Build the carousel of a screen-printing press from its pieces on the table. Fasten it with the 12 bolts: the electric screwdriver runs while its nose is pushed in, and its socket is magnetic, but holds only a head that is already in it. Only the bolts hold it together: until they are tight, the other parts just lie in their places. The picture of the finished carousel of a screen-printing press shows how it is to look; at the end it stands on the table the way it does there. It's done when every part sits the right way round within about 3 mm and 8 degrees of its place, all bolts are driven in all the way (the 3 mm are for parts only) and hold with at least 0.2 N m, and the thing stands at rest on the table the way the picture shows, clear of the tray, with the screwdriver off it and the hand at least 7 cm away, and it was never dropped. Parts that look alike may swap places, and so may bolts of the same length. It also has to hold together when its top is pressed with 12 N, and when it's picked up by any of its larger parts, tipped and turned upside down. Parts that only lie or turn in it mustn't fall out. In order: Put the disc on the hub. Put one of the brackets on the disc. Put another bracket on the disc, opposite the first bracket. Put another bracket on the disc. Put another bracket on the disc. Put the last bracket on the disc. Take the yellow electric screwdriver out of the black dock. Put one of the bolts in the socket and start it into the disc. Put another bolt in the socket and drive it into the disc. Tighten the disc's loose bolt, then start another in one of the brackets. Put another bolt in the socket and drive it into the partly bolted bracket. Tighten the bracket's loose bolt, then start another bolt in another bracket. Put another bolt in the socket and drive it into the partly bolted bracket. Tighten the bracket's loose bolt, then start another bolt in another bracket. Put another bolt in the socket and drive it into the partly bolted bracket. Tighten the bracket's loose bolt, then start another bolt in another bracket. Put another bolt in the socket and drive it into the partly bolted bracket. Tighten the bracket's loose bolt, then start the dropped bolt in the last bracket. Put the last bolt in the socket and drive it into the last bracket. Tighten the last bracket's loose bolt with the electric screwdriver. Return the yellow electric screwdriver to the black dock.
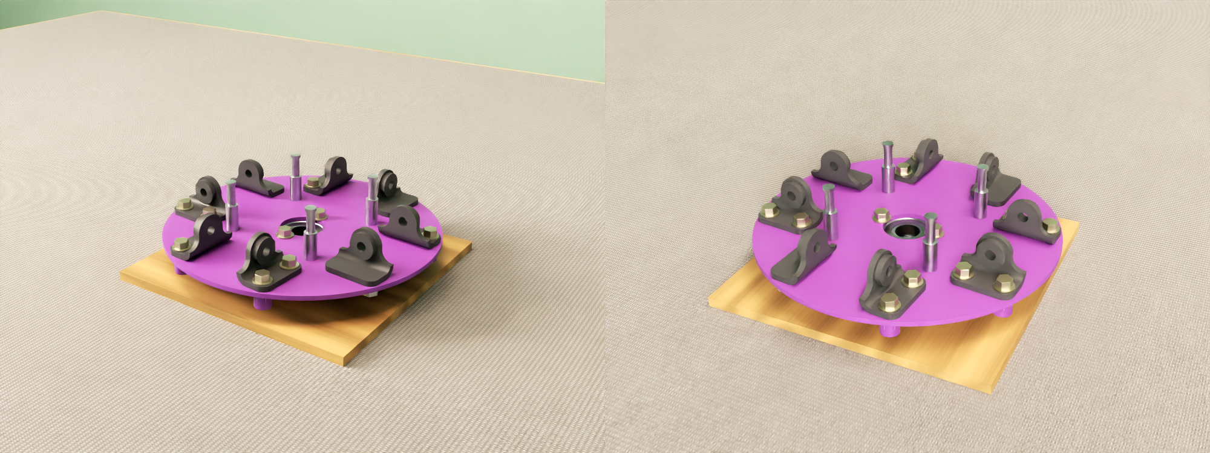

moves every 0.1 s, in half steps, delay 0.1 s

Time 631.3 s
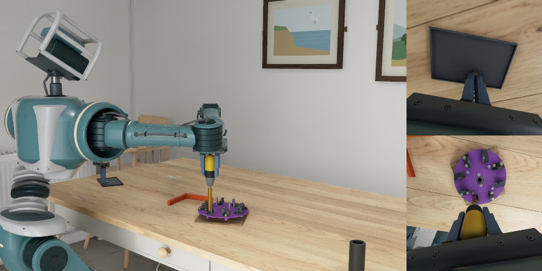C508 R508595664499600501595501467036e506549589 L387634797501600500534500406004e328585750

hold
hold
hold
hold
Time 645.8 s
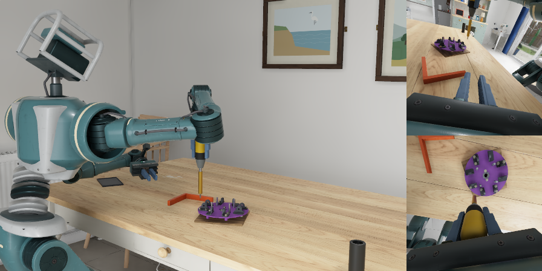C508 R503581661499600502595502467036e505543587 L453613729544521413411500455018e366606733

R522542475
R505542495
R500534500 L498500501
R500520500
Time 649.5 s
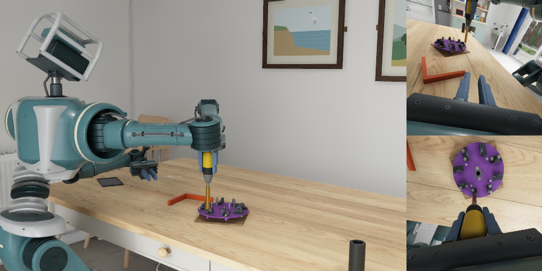C508 R507591658499600501595501467036e504547583 L452613729544521413411500455018e366606733

R500506500
R499506498
R499504498
R499504498
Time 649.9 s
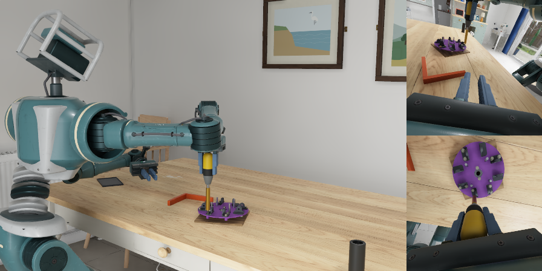C508 R507593658499600501595501467036e504547583 L452613729544521413411500455018e366606733

R500504500
hold
hold
hold
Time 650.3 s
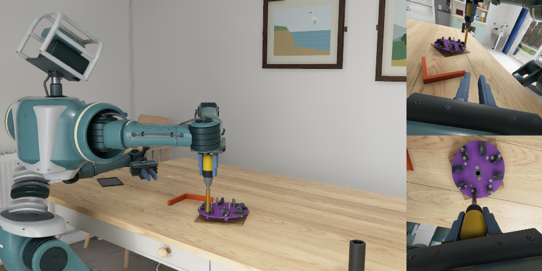C508 R507593658499600501595501467036e504547582 L452613729544521413411500455018e366606733

hold
Re501512502
hold
R498496501
R499494502
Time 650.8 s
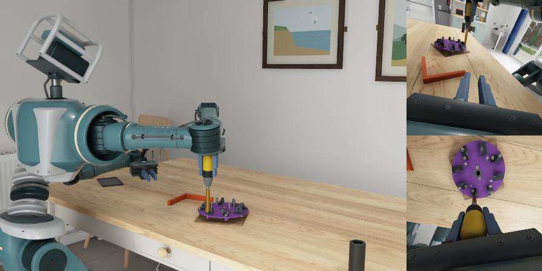C508 R507593658499600501595501467036e504549583 L453612729544521413411500455018e366608734

hold
hold
hold
hold
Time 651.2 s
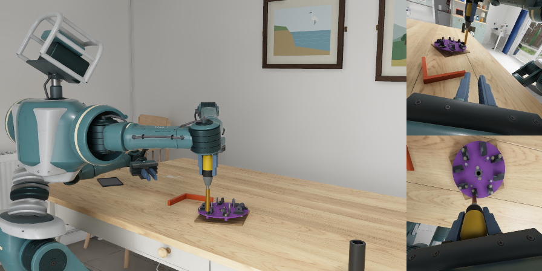C508 R507593658499600501595501467036e504549583 L452612729544521413411500455018e366607733

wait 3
R499500498
hold
hold
R500498500
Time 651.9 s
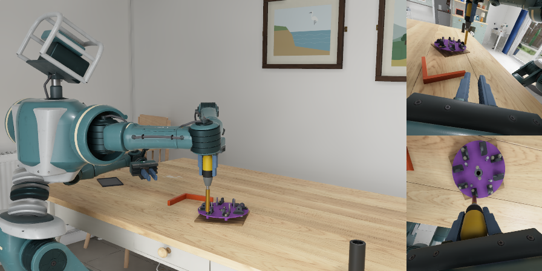C508 R507593658499600501595501467036e504549583 L452613729544521413411500455018e366607733

hold
hold
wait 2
R500502500
R500508500
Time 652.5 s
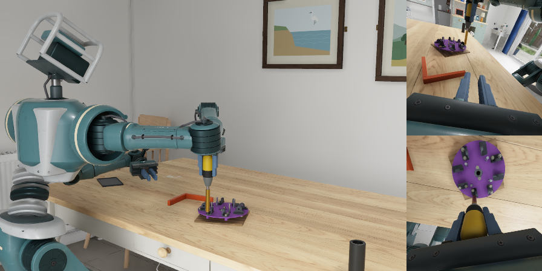C508 R507594658499600501595501467036e504549583 L452613729544521413411500455018e366607733

R500510500
R501512502
hold
hold
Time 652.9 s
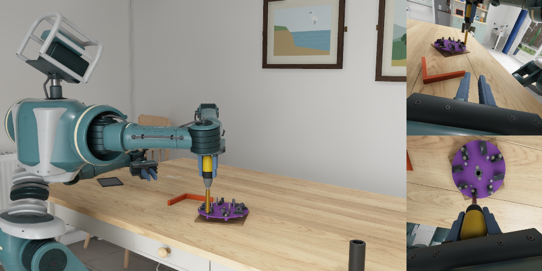C508 R507595658499600501595501467036e504549583 L452612729544521413411500455018e366607733

hold
hold
hold
hold
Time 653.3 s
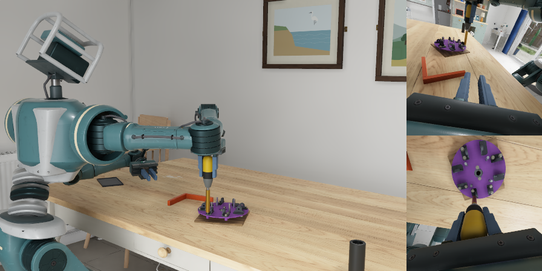C508 R507595658499600501595501467036e504549583 L452613729544521413411500455018e366607733

hold
hold
hold
hold
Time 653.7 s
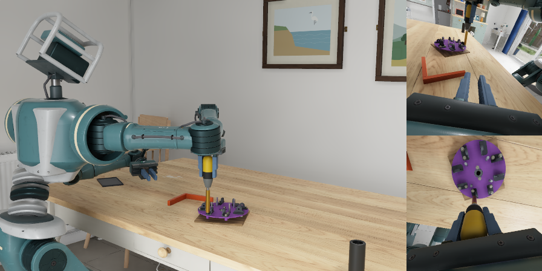C508 R507595658499600501595501467036e504549583 L452612729544521413411500455018e366607733

hold
hold
R500510500
hold
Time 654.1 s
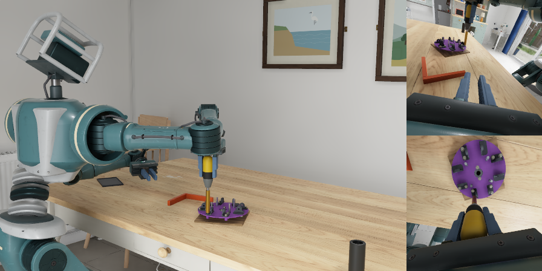C508 R507595658499600501595501467036e504550583 L452612729544521413411500455018e366607733

R500510500
R500510500
R500512500
hold
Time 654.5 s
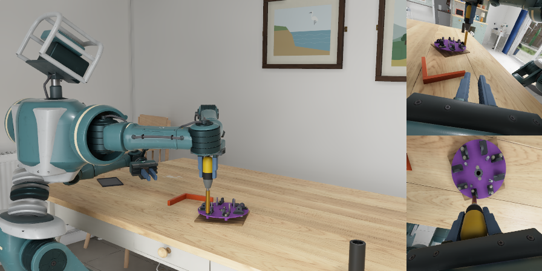C508 R507596658499600501595501467036e504550583 L452612729544521413411500455018e366607733

R500510500
R500512500
hold
R500512500
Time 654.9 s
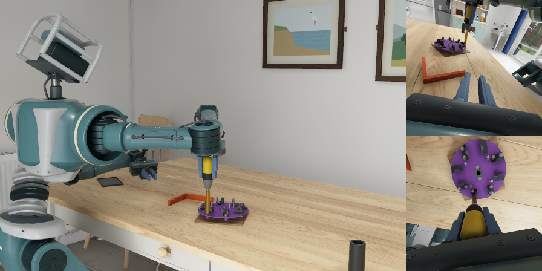C508 R507596658500600501595501467036e504550583 L452612729544521413411500455018e366607733

hold
R500512500
hold
R500514500
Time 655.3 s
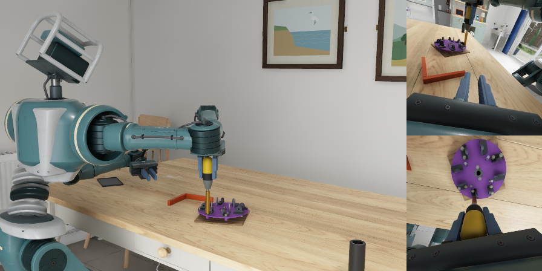C508 R507596658500600501595501467036e504550583 L452612729544521413411500455018e366607733

hold
hold
hold
hold
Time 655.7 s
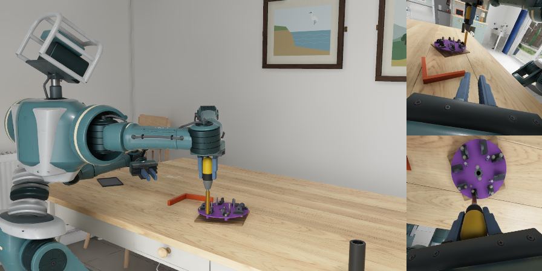C508 R507596658500600501595501467036e504550583 L452612729544521413411500455018e366607733

hold
hold
R500512500
R500514500
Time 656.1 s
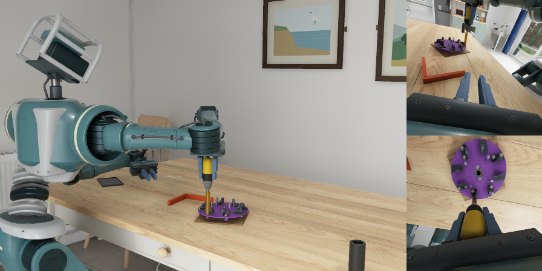C508 R507596658500600501595501468036e504550583 L452612729544521413411500455018e366607733

hold
hold
hold
hold
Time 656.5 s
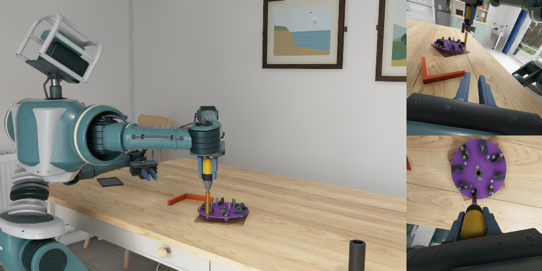C508 R507596658500600501595501467036e504550583 L452612729544521413411500455018e366607733

Re500560506
R500510500
R500498500
R500484500
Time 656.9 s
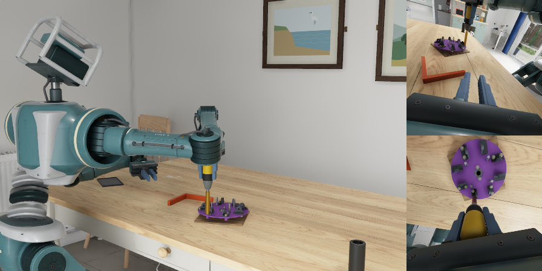C508 R507596658499600501595501467036e504557584 L452612729544521413411500455018e366610734

R501476502
R504470507
R505480517
R507494523499500498500
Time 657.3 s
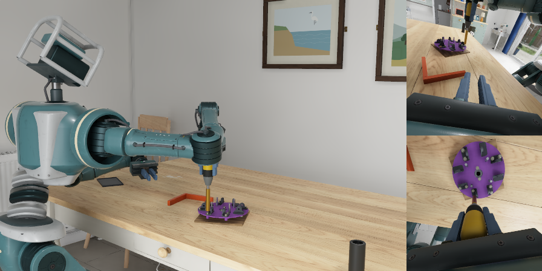C508 R507592659499600502595501467036e505556587 L452612729544521413411500455018e366610734

R509502523
R507500519 L500500500
hold
hold
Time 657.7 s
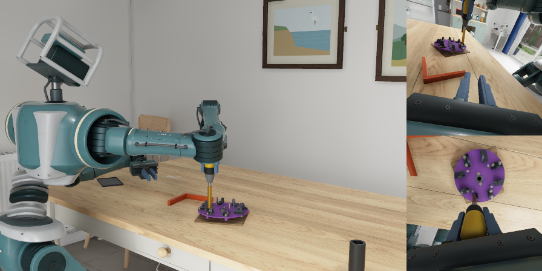C508 R509592664500600501595501467036e506556590 L452612729544521413411500455018e366610734

hold
hold
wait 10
R500500500
R499502502
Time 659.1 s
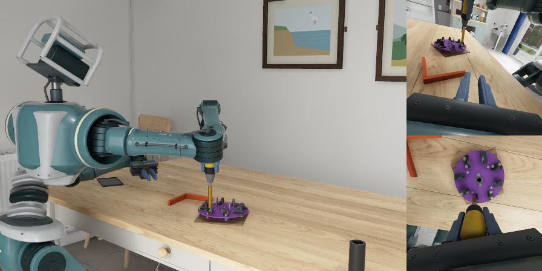C508 R509592664500600501595500467036e506556590 L452612729544521413411500455018e366610734

R499502502
R499502502
hold
hold
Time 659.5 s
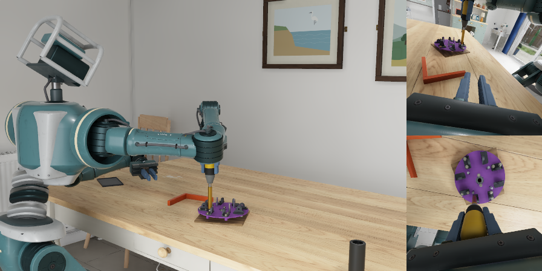C508 R508593664500600501595500467036e506557591 L452612729544521413411500455018e366610734

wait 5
R499498498
R499498496
hold
hold
hold
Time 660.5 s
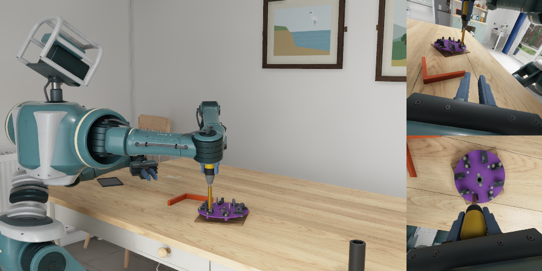C508 R508593664500600501595500467036e506557590 L452612729544521413411500455018e366610734

hold
hold
hold
R498496501
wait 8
R500502500
R500508500
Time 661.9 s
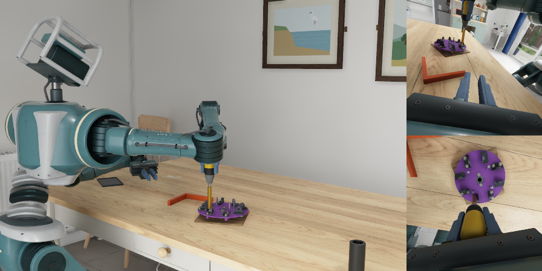C508 R508593664500600501595500467036e506557590 L452612729544521413411500455018e366610734

R500512500
R500512500
R500514500
R500512500
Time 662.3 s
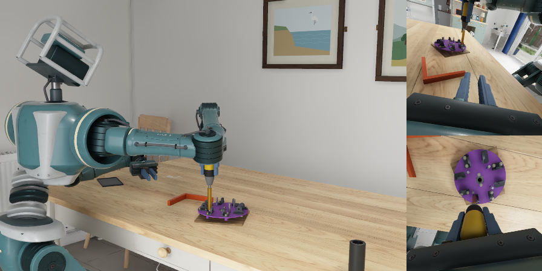C508 R508594664500600502595500467036e506557590 L452612729544521413411500455018e366610734

hold
R500510500
R500510500
hold
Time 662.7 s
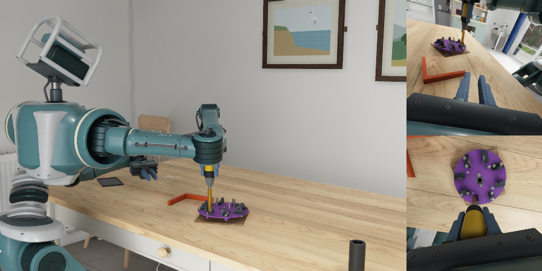C508 R508595664500600502595500467036e506557590 L452612729544521413411500455018e366610734

R500510500
R500512500
hold
R500510500
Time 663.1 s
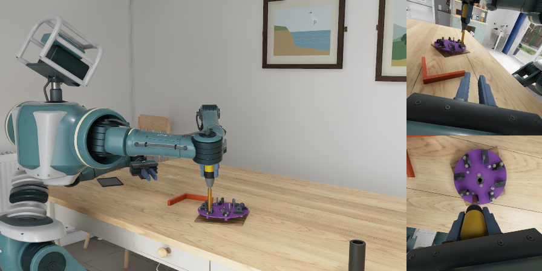C508 R508596664500600502595500467036e506558590 L452612729544521413411500455018e366610734

R500512500
hold
R499512498
hold
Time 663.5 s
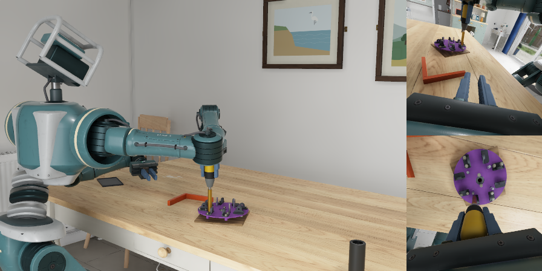C508 R508596664500600502595500467036e506558590 L452612729544521413411500455018e366610734

R500514500
hold
hold
hold
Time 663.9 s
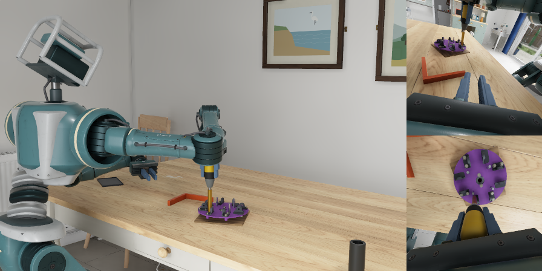C508 R508596664500600502595500467036e506558590 L452612729544521413411500455018e366610734

R499514498
hold
hold
hold
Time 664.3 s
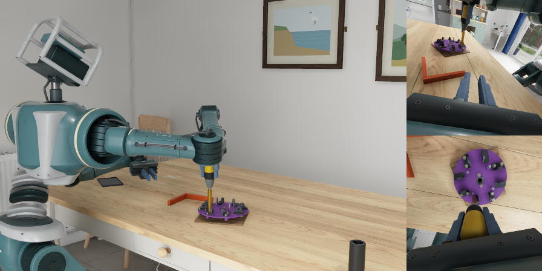C508 R508596664500600502595500468036e506558589 L452612729544521413411500455018e366610734

hold
hold
hold
hold
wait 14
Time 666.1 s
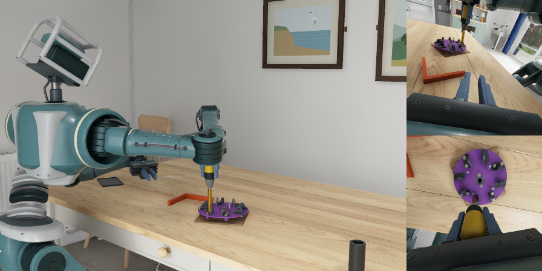C508 R508596664500600502595500467036e506558589 L452612729544521413411500455018e366610734

hold
hold
hold
hold
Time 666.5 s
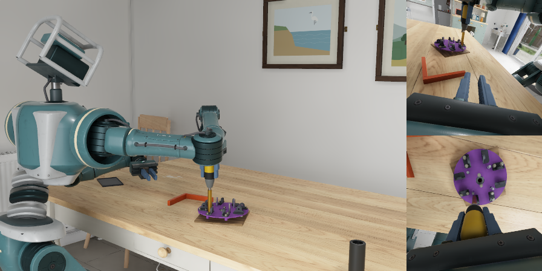C508 R508596664500600502595500467036e506558589 L452612729544521413411500455018e366610734

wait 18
R500506500 L502492499
R500490500e499480498 L502478499e500476500
R500470500e499460498 L500460500e500456500
R498456499e499448498 L500450500e499444498
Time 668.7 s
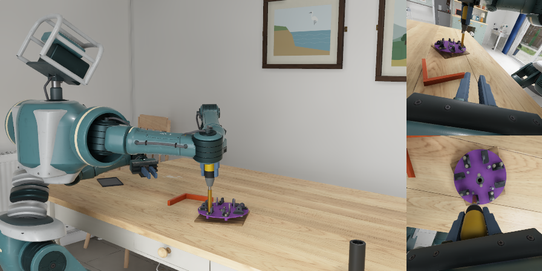C508 R508594664500600502595500467036e506554589 L453608729544521413411500455018e366605734

R498448499e500448500 L498452501e501446498
R500454500e500456500 L500458500e501452498
R501470502 L500474500
hold
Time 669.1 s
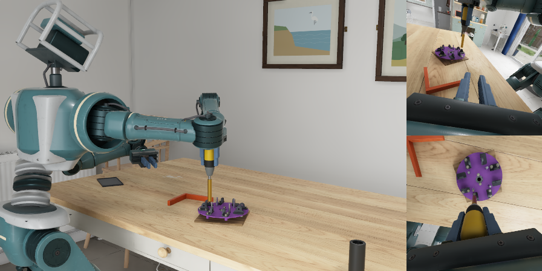C508 R508585664500600501595500467036e506545589 L453599729544521413411500455018e366596734

L500500500
hold
hold
hold
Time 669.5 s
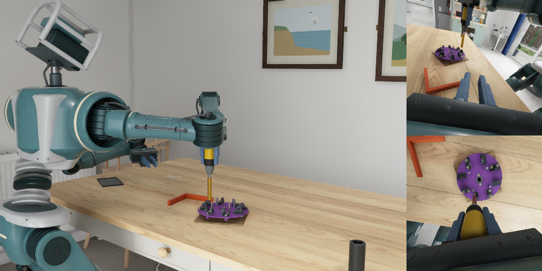C508 R508585664500600501595500467036e506545590 L453599729544521413411500455018e366597734

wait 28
R500492500
R499480498
R500468500
R500466500
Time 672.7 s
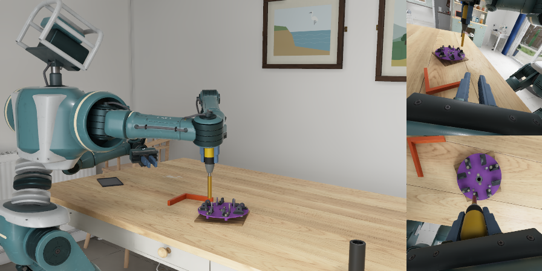C508 R508581664500600501595500467036e506544590 L453599729544521413411500455018e366597734

R501472502498500501500
R502486499
hold
hold
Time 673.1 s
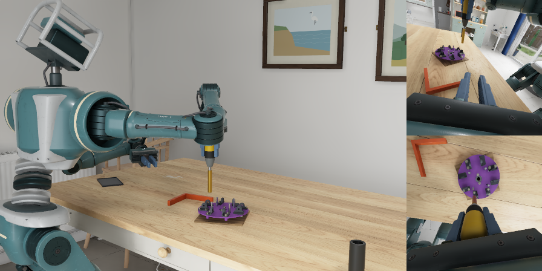C508 R508578664500600500595500467036e506543591 L453599729544521413411500455018e366597734

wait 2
B500499500
B499495500
B497489500
B495483500
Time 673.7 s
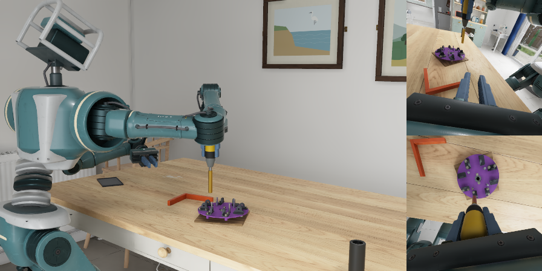C508 R510578661500600500595500467036e507544589 L454599727544521413411500455018e367597732

B494478500
B493473500
R500498500 B492470501
B491466501
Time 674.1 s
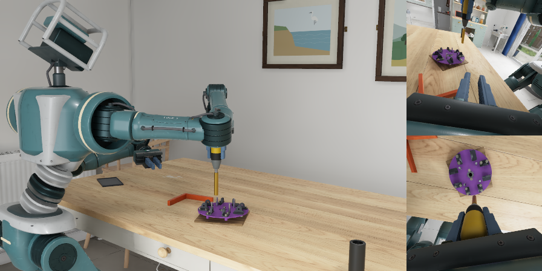C508 R515578653500600500595500467036e513544580 L460599718544521413411500455018e373597723

B490464500
B490463500
B490464500
B491465501
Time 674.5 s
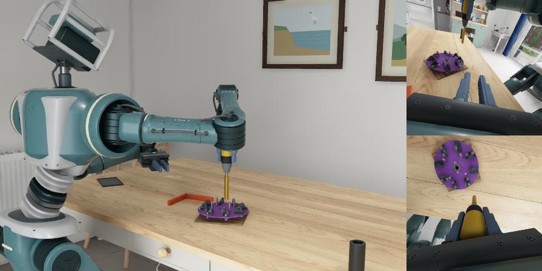C508 R525578637500600500595500467036e522544566 L469599703544521413411500455018e382597709

B491466501
B492468500
B493472500
B494476500
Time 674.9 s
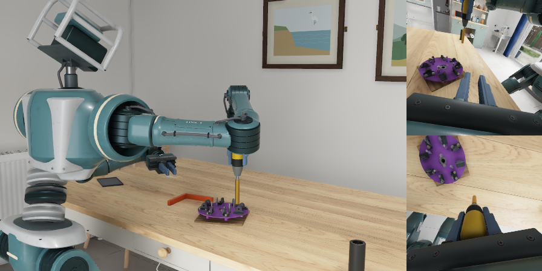C508 R532578626500600501595501468036e529544555 L476599691544521413411500455018e389597697

B495481500
B496487500
B498492500
hold
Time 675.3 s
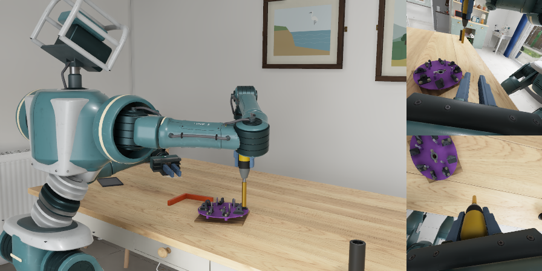C508 R535578622500600501595501468036e533544549 L479599687544521413411500455018e393597692

hold
hold
hold
hold
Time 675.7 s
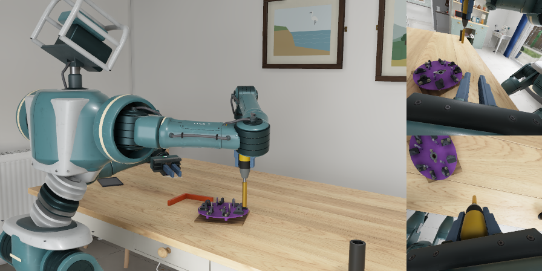C508 R535578622500600500595500468036e533544549 L479599687544521413411500455018e393597692

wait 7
R503498497
R511498487
R522496469
R539494447
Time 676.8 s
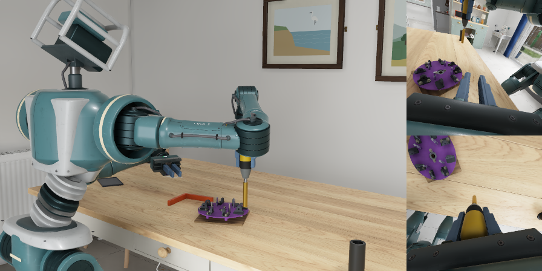C508 R537578619500600500595500468036e532543546 L479599687544521413411500455018e393597692

R553490431
R558488425
R558488421
R558490421
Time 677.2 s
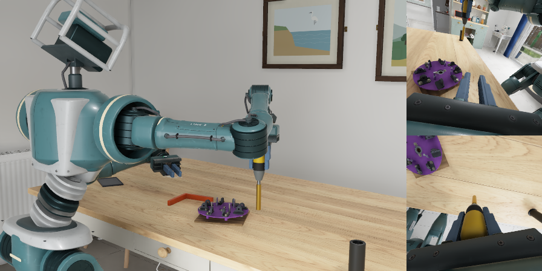C508 R549576603500600501595501468036e528542534 L479599687544521413411500455018e393597692

R564488419
R565488421
R565488421
R563492422
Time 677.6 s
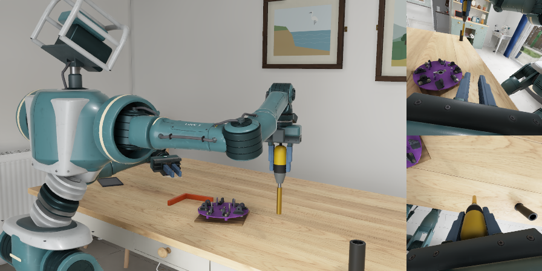C508 R561574588499600501595501468036e524541525 L479599687544521413411500455018e393597692

R563492422
R563490422
R563490422502500499500
R561490424
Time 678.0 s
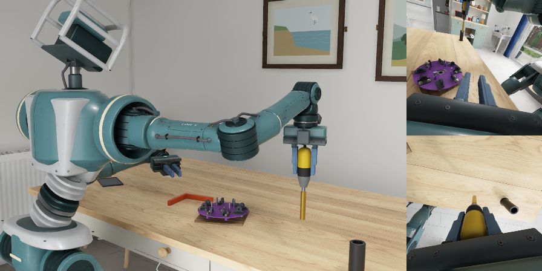C508 R575573572499600501595501468036e522541522 L479599687544521413411500455018e393597692

R563490422
R561492422
R561492424
R558492427
